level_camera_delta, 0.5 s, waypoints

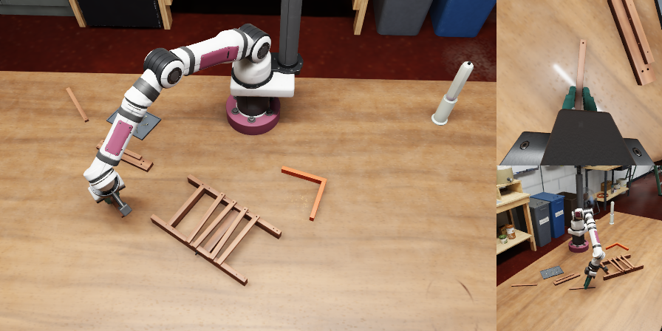R -408 1067 597, -20 94 27, 80 0 60, 14. Camera 1084, -2 84 55, 100 3 0

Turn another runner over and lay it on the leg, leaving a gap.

R500495500500500500496
